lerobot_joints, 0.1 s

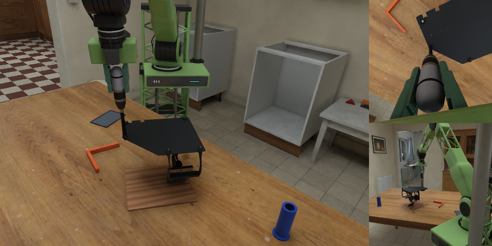R joints 15 35 88 2 61 -13, 861 -203 350, -7 5 -100, 5 100 4, 32. Torso joints 651. Base. Camera 1568 -140 643, -86 15 -48, 14 99 5
{"j1.pos": 14.6, "j2.pos": 35.2, "j3.pos": 88.4, "j4.pos": 1.5, "j5.pos": 60.7, "j6.pos": -12.8, "grip.pos": 30, "t1.pos": 650.6, "forward.pos": 0.0, "left.pos": 0.0, "turn_left.pos": 0.0}

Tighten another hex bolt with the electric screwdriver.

{"j1.pos": 14.6, "j2.pos": 35.3, "j3.pos": 89.0, "j4.pos": 1.3, "j5.pos": 59.6, "j6.pos": -12.6, "grip.pos": 0, "t1.pos": 650.5, "forward.pos": 0.1, "left.pos": 0.1, "turn_left.pos": 0.0}
